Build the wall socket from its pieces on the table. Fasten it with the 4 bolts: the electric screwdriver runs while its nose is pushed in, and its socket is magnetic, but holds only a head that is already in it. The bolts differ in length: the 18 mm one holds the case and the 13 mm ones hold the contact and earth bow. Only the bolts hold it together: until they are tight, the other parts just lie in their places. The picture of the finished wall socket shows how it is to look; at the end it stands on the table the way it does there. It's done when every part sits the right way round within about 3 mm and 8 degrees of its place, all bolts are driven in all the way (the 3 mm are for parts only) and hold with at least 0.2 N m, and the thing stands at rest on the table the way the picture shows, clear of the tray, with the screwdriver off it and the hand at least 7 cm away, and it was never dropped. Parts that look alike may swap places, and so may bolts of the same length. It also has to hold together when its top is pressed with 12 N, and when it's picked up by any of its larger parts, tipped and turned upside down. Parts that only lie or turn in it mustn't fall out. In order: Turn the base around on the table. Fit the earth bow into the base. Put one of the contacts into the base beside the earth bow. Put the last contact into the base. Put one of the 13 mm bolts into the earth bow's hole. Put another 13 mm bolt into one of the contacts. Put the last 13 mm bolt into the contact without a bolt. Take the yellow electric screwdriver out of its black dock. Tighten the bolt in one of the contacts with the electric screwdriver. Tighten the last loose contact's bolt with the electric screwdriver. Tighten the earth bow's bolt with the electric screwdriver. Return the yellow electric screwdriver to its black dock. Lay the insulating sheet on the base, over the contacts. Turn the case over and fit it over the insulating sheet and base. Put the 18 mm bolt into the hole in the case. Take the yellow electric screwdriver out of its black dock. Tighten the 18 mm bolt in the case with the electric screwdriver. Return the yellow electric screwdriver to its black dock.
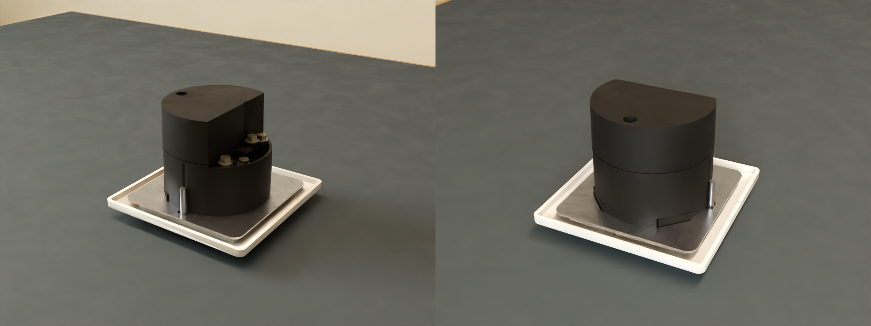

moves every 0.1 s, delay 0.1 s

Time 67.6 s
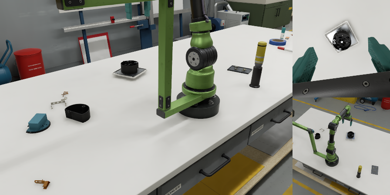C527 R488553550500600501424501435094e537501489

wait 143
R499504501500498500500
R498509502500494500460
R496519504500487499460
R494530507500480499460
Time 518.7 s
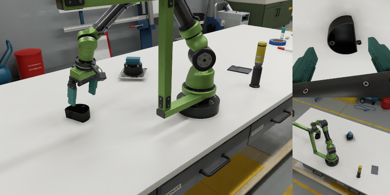C527 R437611460478597513448500415094e509509473

R495521504500498500500
R494525504500498500500
R495524503
R496520503500499500500
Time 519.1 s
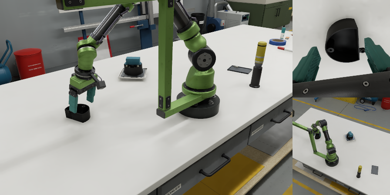C527 R435620462478597513451500413082e504512473

R496517503
R497513502
R498507500
R499503500
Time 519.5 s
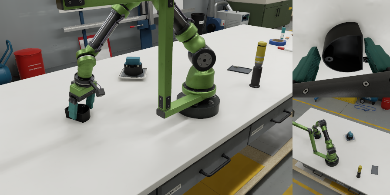C527 R434627463478597513451500413082e499516472

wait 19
R500500500500500500460
R500500500500500500460
R500500500500500500460
hold
hold
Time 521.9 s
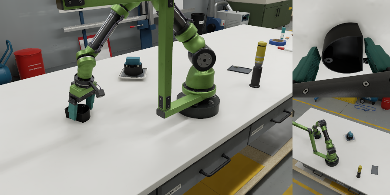C527 R433627463478597513451500413080e499516472

R500500500500500500460
R500500500500500500490
R500500500500500500490
R500500500500500500490
R501497499
R502492499
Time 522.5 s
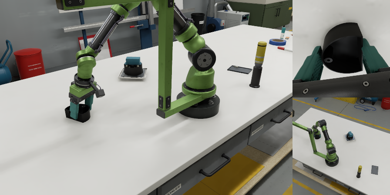C527 R434627463478597513451500413067e499516472

R503486498
R504484498
R503487498
R502492499
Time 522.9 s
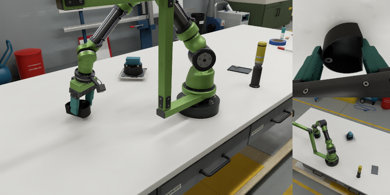C527 R435621462478597513451500413067e502514472

hold
R500499500
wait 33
R499499502501498499500
R498498505504495498500
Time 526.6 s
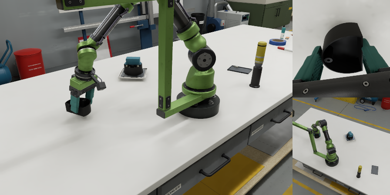C527 R435620462478597513451500413067e503513473

R497496510508490495500
R496495516512484491500
R494493523516479487500
R493493528519476483500
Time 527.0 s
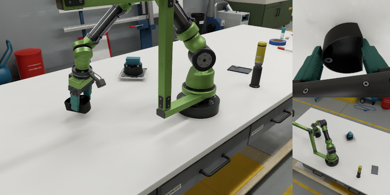C527 R434618466483596521465514407067e502514473

R494493531520474480500
R495493532520473478500e482516499
R495493533520474476500
R495493535519476474500
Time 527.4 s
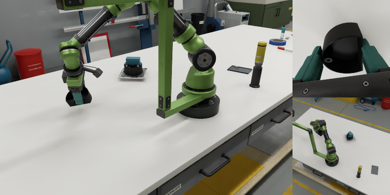C527 R431615479498590544510544411067e494520472

R496494537518477472500e480522499
R498495538518479470500
R500496538517482469500e480526498
R500497537516485468500e481528501
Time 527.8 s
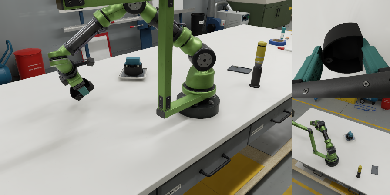C527 R430613495512572569558551436067e486529470

R502498540514488467500
R503499541513491466500
R504501537511493468500
R504504532509495473500
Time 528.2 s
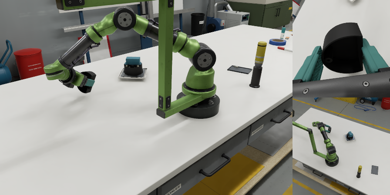C527 R430611513527545585587526459067e478542470

R503507523506497481500
R502509513503499489500
R501509506501500495500
R500507503
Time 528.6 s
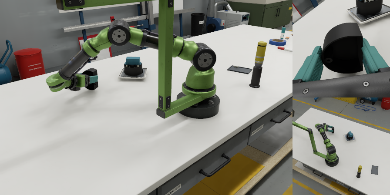C527 R431614523534527590593502464067e474553469

R500504501
hold
R500500499
hold
hold
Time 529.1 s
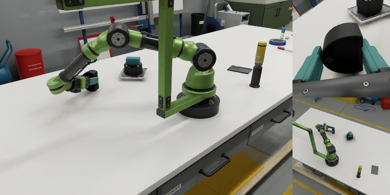C527 R432616524535526590593501464067e473554469

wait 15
R500501500
R500502500
R500503500
R500504500
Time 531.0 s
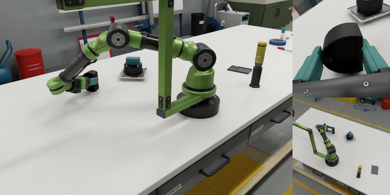C527 R432617523535526590593501464067e473555469

R500504500
R500504500
R500500500
hold
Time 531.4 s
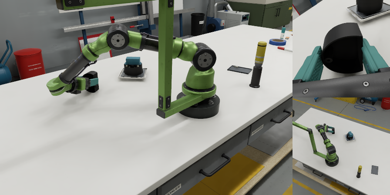C527 R431617523535526590593500464067e473556469

hold
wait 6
R500500500500500499514
R500500500500500499504
hold
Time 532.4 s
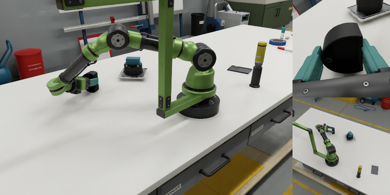C527 R431617523535526590593500464067e473556469

hold
hold
R501501500497500501500
R501501501493500503500
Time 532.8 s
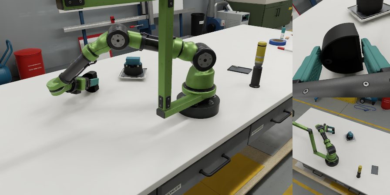C527 R431617523535526590593500464071e473556469

R500502501487500506500
R500502501481500508500
R500502501476500509500
R500503500473500510500
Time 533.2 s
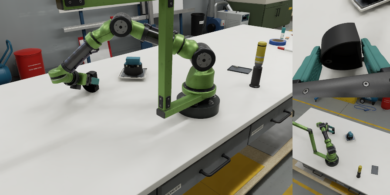C527 R432618524531549581593501464071e476547475

R500503500471500511500
R500503500470501512500
R500503500470501511500
R500503500471501510500
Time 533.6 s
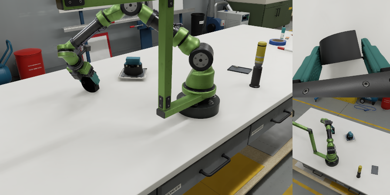C527 R432620524520583552593500463071e485533491

R501503500470501509500
R501503500470501509500
R500503500470501510500
R500503500471501510500
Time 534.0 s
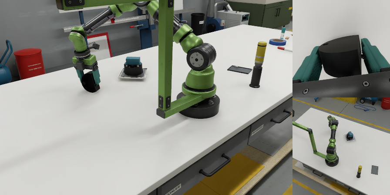C527 R432621524508599510593497463071e495529508

R501503501471501510500e522517544
R501503501470502510500
R501503502470502510500
R501503501471502509500
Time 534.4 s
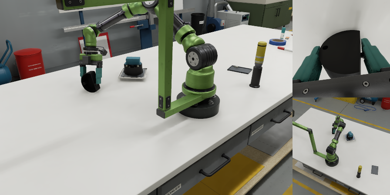C527 R432622524492594467593494463071e504535526

R501502502473502508500
R501501502477502507500
R501501501484501505500
R501501500490501503500
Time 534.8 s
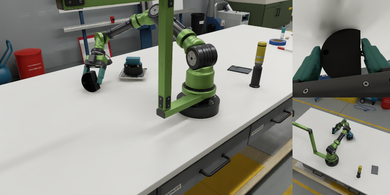C527 R432623525481574435592491463071e511549539

hold
R500501501499500500500
hold
hold
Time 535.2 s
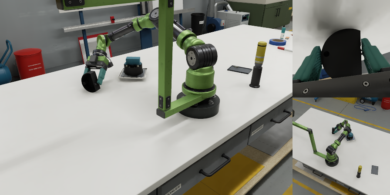C527 R432623525480569431592490463071e512553542

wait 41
R500500500500500500490
R500500500500500500490
R500500500500500500490
R500502501501500500490
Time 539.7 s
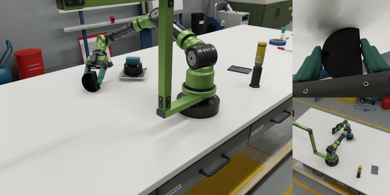C527 R433622525480569430592490463068e512553541

R500501501501500500490
R500499501501500500490
R501493502
R502485502502501498500
R505479507504503494500
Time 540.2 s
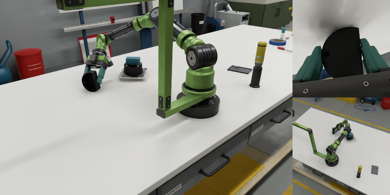C527 R433621525480570431592490463068e512552541

R510475513507505488500
R516474521510507482500
R521474527514510477500
R524476531517513474500
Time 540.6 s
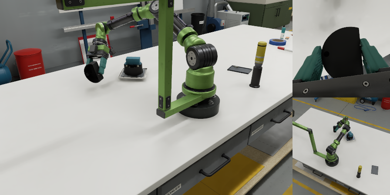C527 R437611531488579440587479455067e512542536

R525478532519514472500
R526480532519514472500
R527483532520514473500
R527487532520514474500
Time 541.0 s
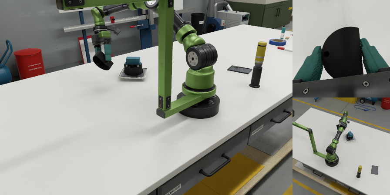C527 R448601545513592464563464431067e506535527

R527488531520514474500
R528491531521514474500
R529494531522514474500
R527497529521513475500
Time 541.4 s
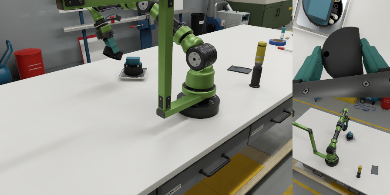C527 R460595558543589486532471410067e498537522

R524500526519511478500
R519502520515508483500
R512503513510505489500
R506502506506502494500
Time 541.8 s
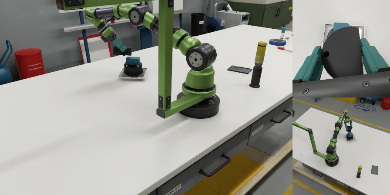C527 R470595569568574500510491401067e491547521

R502501502
hold
hold
hold
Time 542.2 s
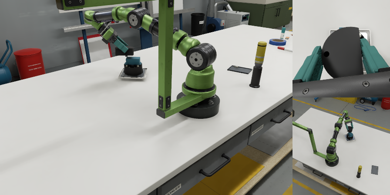C527 R471595571571570503508496400067e490549520

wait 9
R500500500500501500500
hold
hold
hold
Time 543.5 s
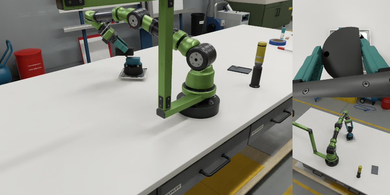C527 R471595571571570502507496400067e490549521

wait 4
R501500500
R505500500501501500500
R510501499502502500500
R516502498503503499500
R520503497504504499500
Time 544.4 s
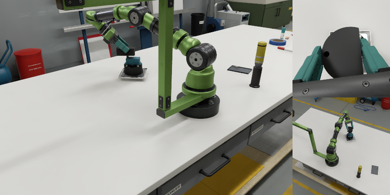C527 R474596571571570502505497400067e491546521

R519504498503504500500
R514504498502503500500e513488505
R507504499
R502504500501501500500
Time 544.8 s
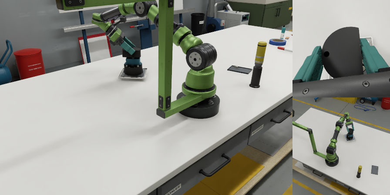C527 R481597570572569501500502400067e498538522

hold
hold
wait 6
R500501500
R500502500
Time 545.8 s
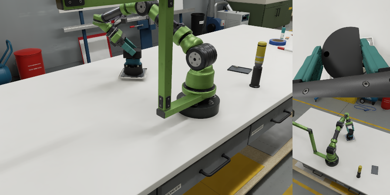C527 R482598570572569501499503400067e498538522

R500503500
R500504500
R500505500
R500505501
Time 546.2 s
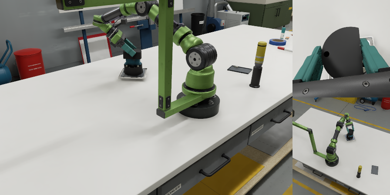C527 R482600570572569501499503400067e498538523

R500505501
R500504500
R500504499
R500505500
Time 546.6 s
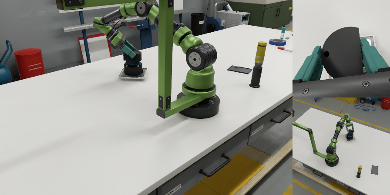C527 R482602570572569501499503400067e498539523

R500505500
R500504500
R500505500
R500505500
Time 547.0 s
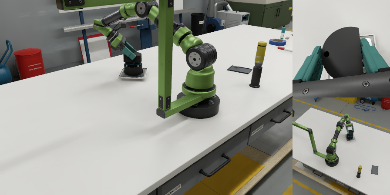C527 R482604570572569501499503400067e498540524

R500505499
R500505500
R500505500
R500505500
